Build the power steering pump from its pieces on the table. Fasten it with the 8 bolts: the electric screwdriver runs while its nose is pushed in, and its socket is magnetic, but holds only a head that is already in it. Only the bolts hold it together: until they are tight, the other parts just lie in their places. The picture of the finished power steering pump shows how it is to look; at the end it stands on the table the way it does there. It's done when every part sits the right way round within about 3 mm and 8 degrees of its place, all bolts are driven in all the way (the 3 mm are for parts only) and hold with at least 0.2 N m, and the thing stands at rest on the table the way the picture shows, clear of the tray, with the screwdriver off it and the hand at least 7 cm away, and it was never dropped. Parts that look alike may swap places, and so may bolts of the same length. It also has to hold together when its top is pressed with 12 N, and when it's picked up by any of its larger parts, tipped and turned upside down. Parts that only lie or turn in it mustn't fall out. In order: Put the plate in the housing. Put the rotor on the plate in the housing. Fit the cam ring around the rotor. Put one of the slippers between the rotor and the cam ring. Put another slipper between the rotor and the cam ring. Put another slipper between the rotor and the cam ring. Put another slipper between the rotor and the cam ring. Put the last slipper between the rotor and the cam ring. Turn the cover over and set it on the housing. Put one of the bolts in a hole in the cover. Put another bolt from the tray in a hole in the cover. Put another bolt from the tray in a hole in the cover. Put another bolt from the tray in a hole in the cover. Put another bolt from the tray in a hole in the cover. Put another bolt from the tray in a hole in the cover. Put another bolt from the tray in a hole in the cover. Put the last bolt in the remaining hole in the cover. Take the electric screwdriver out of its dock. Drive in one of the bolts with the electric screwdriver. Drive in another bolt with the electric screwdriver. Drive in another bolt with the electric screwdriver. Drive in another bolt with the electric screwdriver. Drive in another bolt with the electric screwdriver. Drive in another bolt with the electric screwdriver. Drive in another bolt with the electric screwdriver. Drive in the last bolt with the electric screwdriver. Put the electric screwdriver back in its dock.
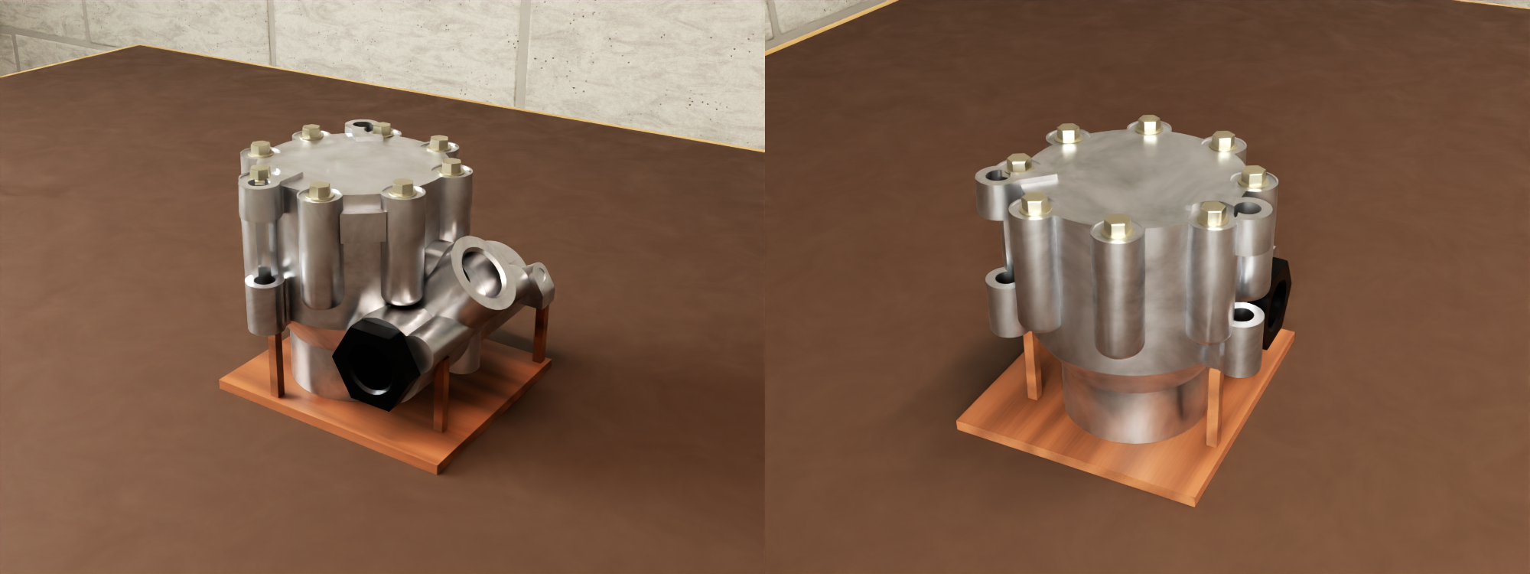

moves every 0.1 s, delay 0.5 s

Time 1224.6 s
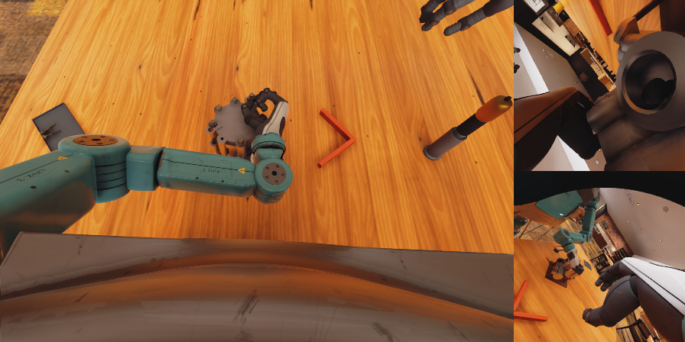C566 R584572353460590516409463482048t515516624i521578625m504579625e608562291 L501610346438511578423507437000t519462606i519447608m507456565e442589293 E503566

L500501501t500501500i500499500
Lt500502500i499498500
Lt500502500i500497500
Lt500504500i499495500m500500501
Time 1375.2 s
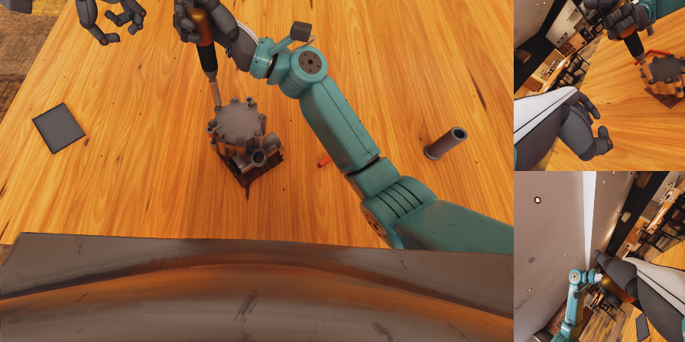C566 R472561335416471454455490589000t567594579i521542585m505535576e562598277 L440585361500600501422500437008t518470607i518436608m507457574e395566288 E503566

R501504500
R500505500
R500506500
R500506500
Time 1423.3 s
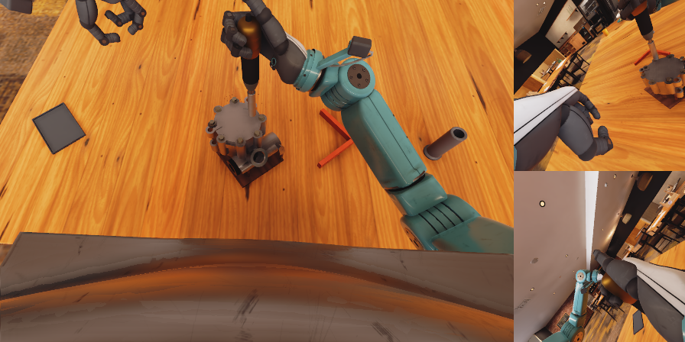C566 R489560327416471454455488589000t568594579i521539583m505531572e578600270 L440585361500600501422500437008t518470607i518436608m507457574e394566288 E503566

R491506498
R497505499
hold
hold
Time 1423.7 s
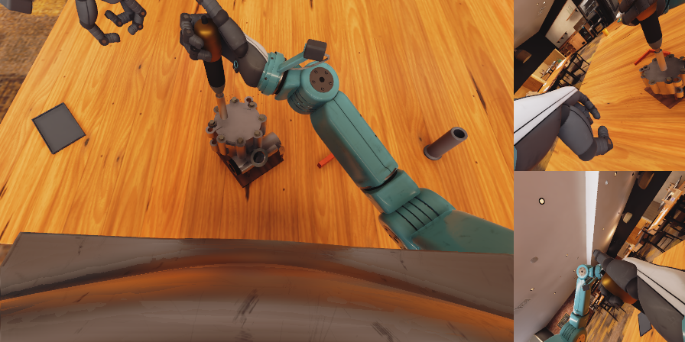C566 R474560325416471454455488589000t568594579i521539583m505531572e569600273 L440585361500600501422500437008t518470607i518436608m507457574e395566288 E503566

hold
R500499500
hold
hold
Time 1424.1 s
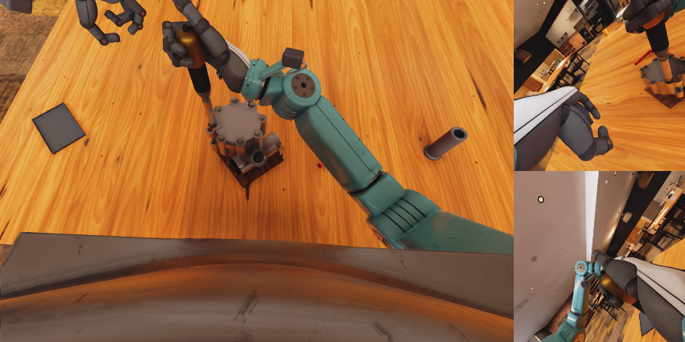C566 R469562324416471454456488589000t568594579i521539583m505531572e565601272 L440585361500600501422500437008t518470607i518436608m507457574e395566288 E503566

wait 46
R500501500
R500502500
R500504500
R499505500
R499506500
R500507500
R500507500500500500500
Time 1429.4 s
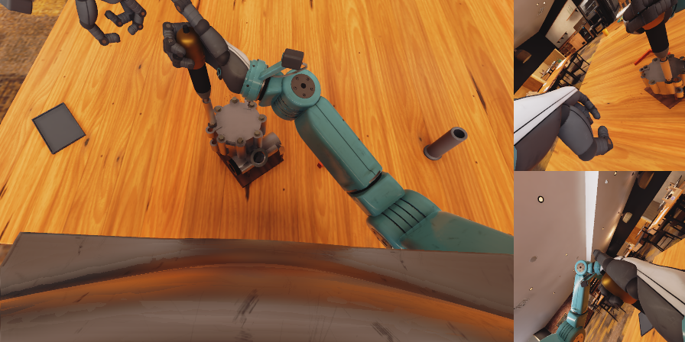C566 R469562324416471454456488589000t568594579i521539583m505531572e565601272 L440585361500600501422500437008t518470607i518436608m507457574e395566288 E503566

R500508501
R500509501
R500509501
R500506501
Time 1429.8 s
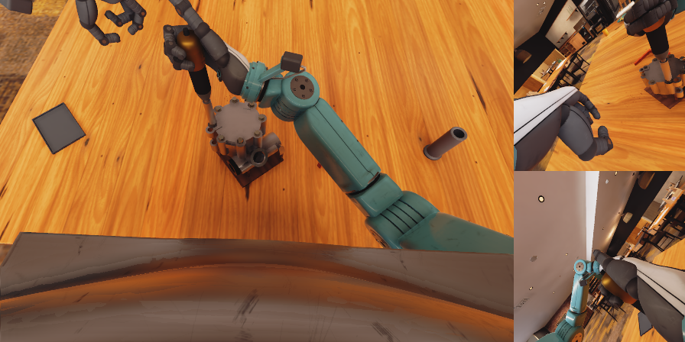C566 R469563324416472454456488589000t568594579i521539583m505531572e564601272 L440585361500600501422500437008t518470607i518436608m507457574e394566288 E503566

hold
R501506501
hold
hold
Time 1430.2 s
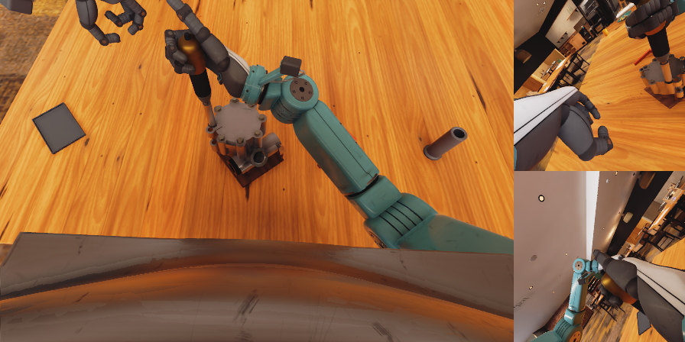C566 R469565324416472454456487589000t568594579i521539583m505531572e564601271 L440585361500600501422500437008t518470607i518436608m507457574e395566288 E503566

R500506501
hold
R500506501
hold
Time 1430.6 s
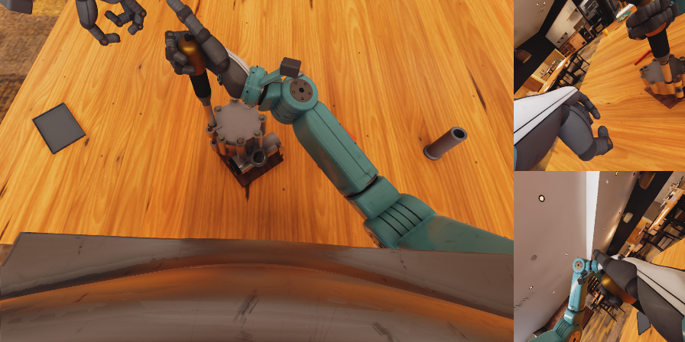C566 R469566324416472454456487589000t568594579i521539583m505531572e563601271 L440585361500600501422500437008t518470607i518436608m507457574e395566288 E503566

R500506501
hold
R501507501
hold
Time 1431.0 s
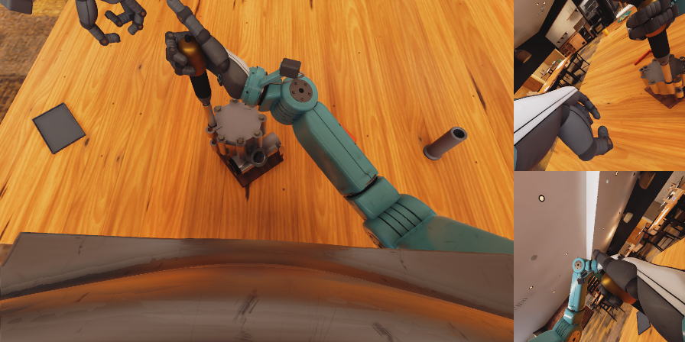C566 R469566324416472454456487589000t568594579i521539583m505531572e563602270 L440585361500600501422500437008t518470607i518436608m507457574e394566288 E503566

hold
R500506501
hold
hold
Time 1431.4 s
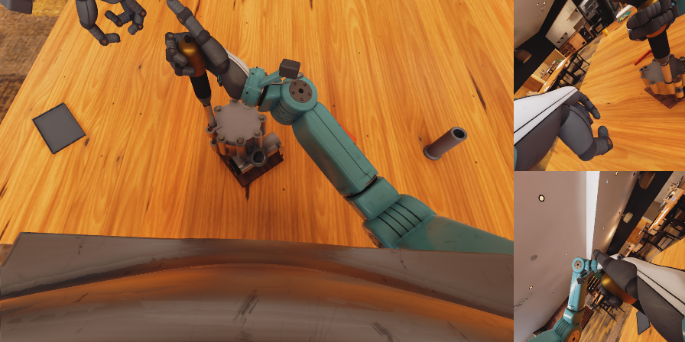C566 R469566324416472454456487589000t568594579i521539583m505531572e563602270 L440585361500600501422500437008t518470607i518436608m507457574e394566288 E503566

hold
hold
hold
hold
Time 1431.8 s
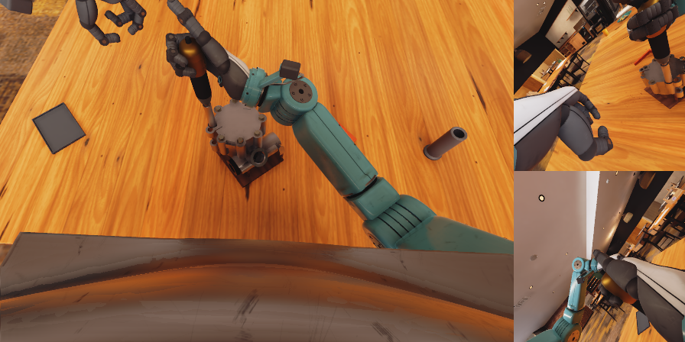C566 R469567324416472454456487589000t568594579i521539583m505531572e563602270 L440585361500600501422500437008t518470607i518436608m507457574e394566288 E503566

Rm500503492
hold
hold
hold
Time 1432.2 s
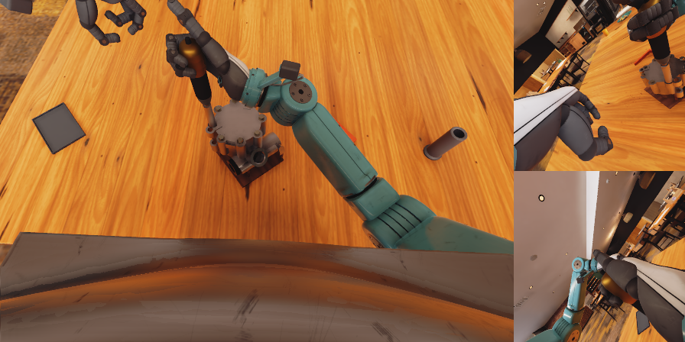C566 R469567324416472454456487589000t568594579i521539583m505531572e563602270 L440585361500600501422500437008t518470607i518436608m507457574e394566288 E503566

hold
hold
hold
hold
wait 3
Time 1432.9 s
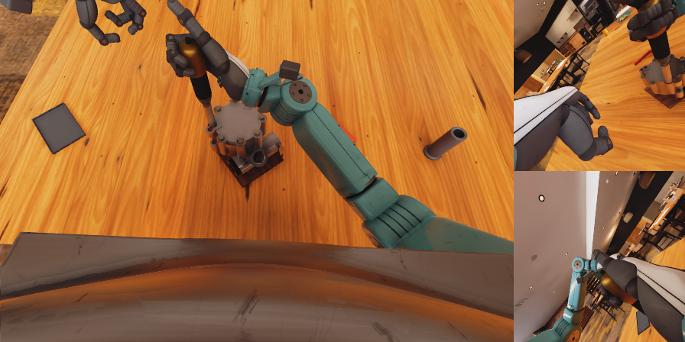C566 R469567324416472454455487589000t568594579i521539583m505531572e563602270 L440585361500600501422500437008t518470607i518436608m507457574e395566288 E503566

hold
hold
hold
hold
hold
hold
hold
hold
hold
hold
hold
hold
hold
hold
hold
hold
hold
hold
hold
hold
hold
hold
hold
hold
hold
hold
hold
hold
R501505501
hold
hold
R500506501
hold
hold
hold
hold
hold
hold
hold
hold
hold
hold
hold
hold
hold
hold
hold
hold
hold
hold
hold
hold
hold
hold
hold
hold
hold
hold
hold
hold
hold
hold
hold
hold
hold
hold
hold
hold
hold
hold
hold
hold
hold
hold
hold
hold
hold
hold
hold
hold
hold
R501506501
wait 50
R500507501
hold
hold
hold
hold
hold
hold
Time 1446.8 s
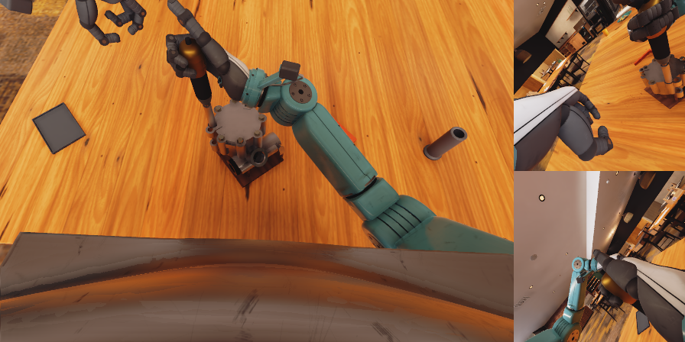C566 R469567324416473454455487589000t569594579i521539583m505531572e563602270 L440585361500600501422500437008t518470607i518436608m507457574e394566288 E503566

hold
hold
hold
hold
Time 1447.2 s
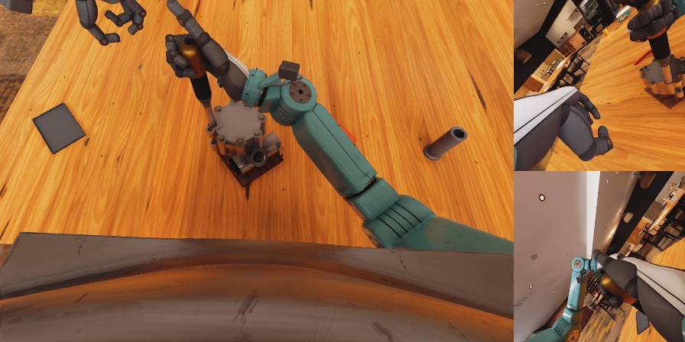C566 R469567324416473453455487589000t569594579i521539583m505531572e563602270 L440585361500600501422500437008t518470607i518436608m507457574e394566288 E503566

hold
hold
hold
hold
hold
hold
hold
hold
hold
hold
hold
hold
hold
hold
hold
hold
hold
hold
hold
hold
hold
hold
hold
hold
hold
hold
hold
hold
hold
hold
hold
hold
hold
hold
hold
hold
hold
hold
R501508502
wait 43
R501507501
R501504501
R501500501
R501493501
R501489501
R501487501e504496506
R500489500
hold
R500500500
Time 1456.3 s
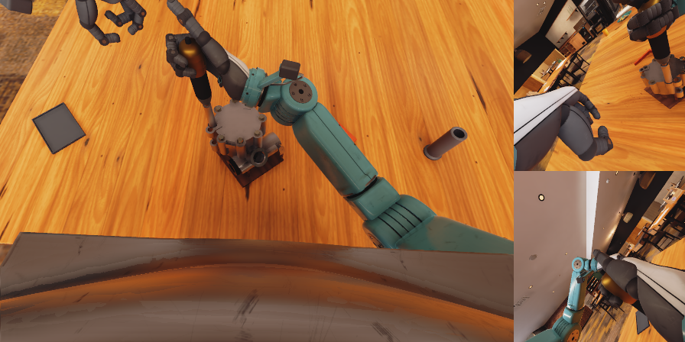C566 R469566324416473454455487589000t569594579i521539583m505531572e563602270 L440585361500600501422500437008t518470607i518436608m507457574e395566288 E503566

hold
hold
hold
hold
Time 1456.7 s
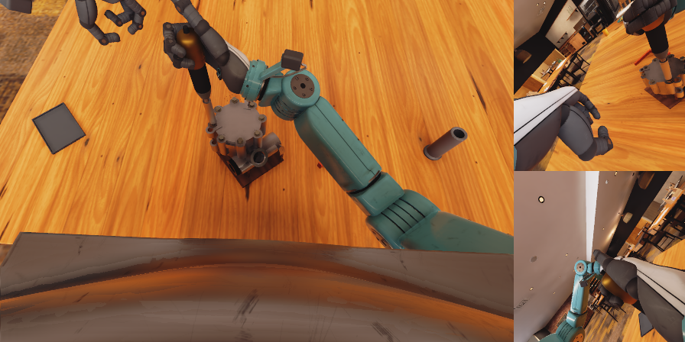C566 R469562324416471454456488589000t568594579i521539583m505531571e565601272 L440585361500600501422500437008t518470607i518436608m507457574e395566288 E503566

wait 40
R500497500
R500495500
R500492500
R500492500
R500495500
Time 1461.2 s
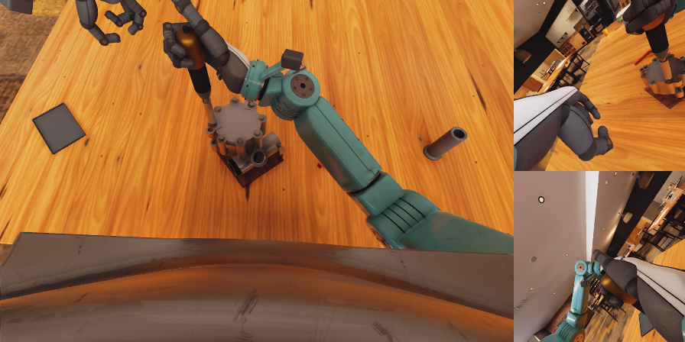C566 R469562324416471454456488589000t568594579i521539583m505531571e565601272 L440585361500600501422500437008t518470607i518436608m507457574e395566288 E503566

R500499500501500500500
hold
hold
hold
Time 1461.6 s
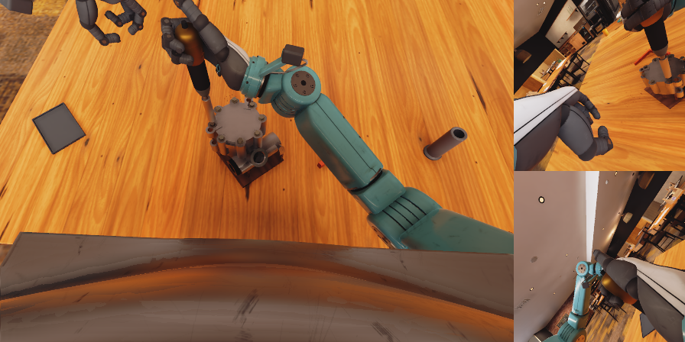C566 R469560324416471454456488589000t568594579i521539583m505531571e565600273 L440585361500600501422500437008t518470607i518436608m507457574e395566288 E503566

hold
hold
hold
hold
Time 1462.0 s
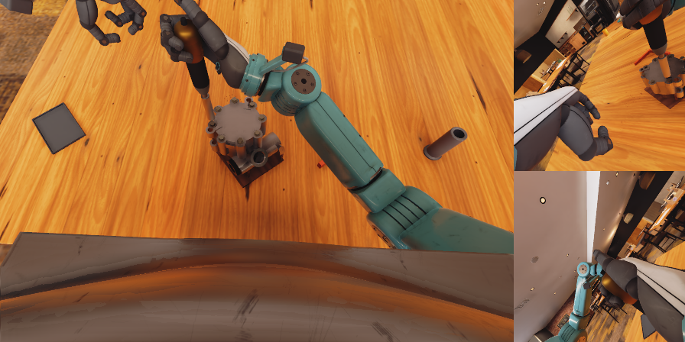C566 R469560324416471454456487589000t568594579i521539583m505531571e565600273 L440585361500600501422500437008t518470607i518436608m507457574e395566288 E503566

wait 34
R500501499
R500502499
R500503500
R499504500
R499504500
R500504499
R500504500
R500504500
R500503500
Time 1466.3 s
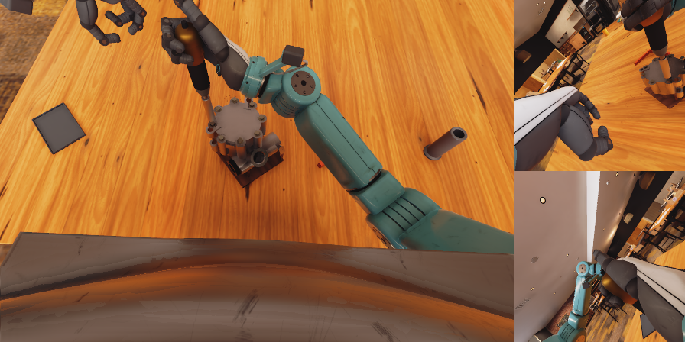C566 R469561324416471454456487589000t568594579i521539583m505531571e565600273 L440585361500600501422500437008t518470607i518436608m507457574e395566288 E503566

R500503500
R500502501499500499500
R500501503498500499500
R500500503
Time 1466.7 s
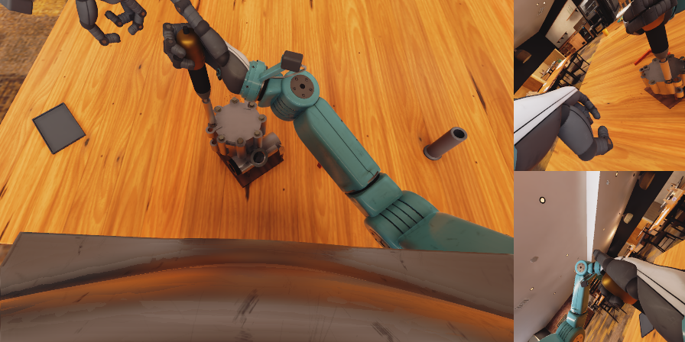C566 R469563324416471454456487589000t568594579i521539583m505531571e564601271 L440585361500600501422500437008t518470607i518436608m507457574e395566288 E503566

R500499503499500500500
R499499502499500499500
R498499501
R497500499501500498500
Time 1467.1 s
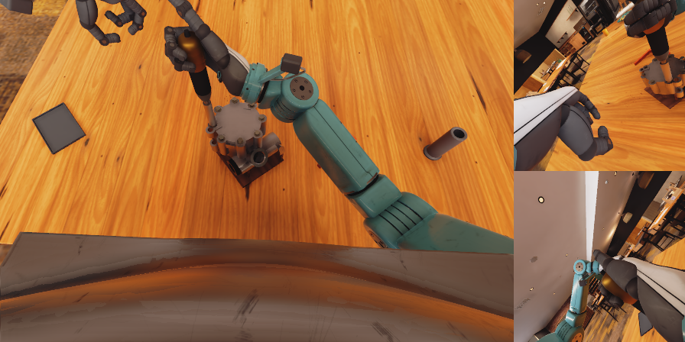C566 R469564324416471454456488589000t568594579i521539583m505531571e564601271 L440585361500600501422500437008t518470607i518436608m507457574e395566288 E503566

R496500498501500498500
R497501498501500498500
R498501497502500498500
R499500496
